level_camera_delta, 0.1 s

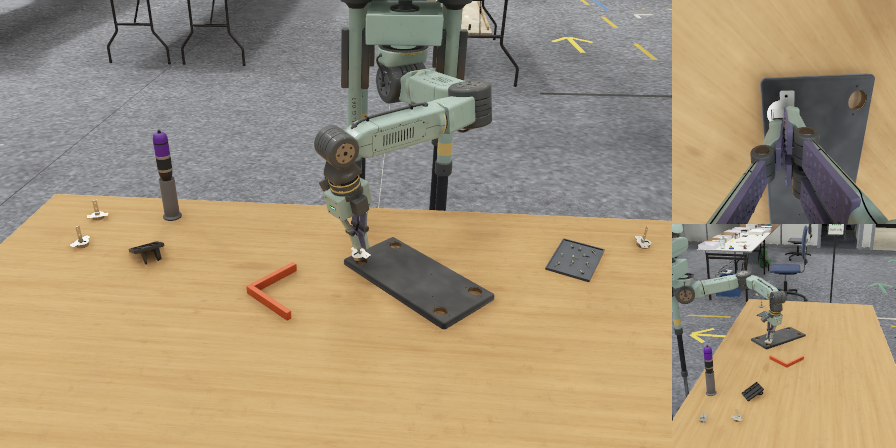R 42 713 1171, 18 97 15, 76 -24 60, 0. Base. Camera 788, 0 50 87, 100 1 0

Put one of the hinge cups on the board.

R504501504500500500501
